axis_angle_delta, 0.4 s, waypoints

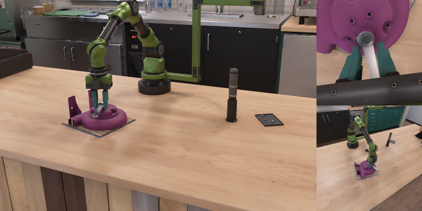R 502 11 96, 1 0 -100, -32 95 0, 30. Camera 1647 826 614, -84 -41 -36, -43 90 -2

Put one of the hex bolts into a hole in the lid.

position: 0.0 0.0 4.0
